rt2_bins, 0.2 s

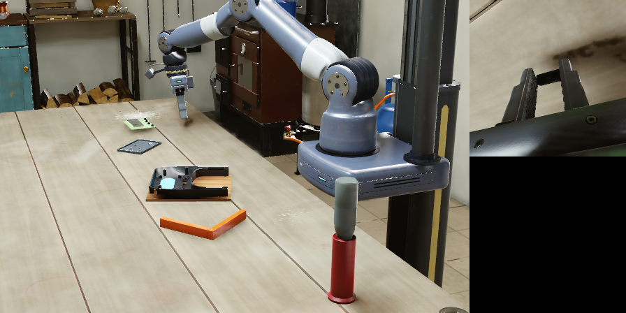R 341 -523 47, -9 15 -99, -24 -96 -12, 26. Base. Camera 966 1583 604, -34 -89 -30, -94 35 -1

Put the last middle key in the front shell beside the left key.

0 140 157 134 146 101 160 200 128 128 128
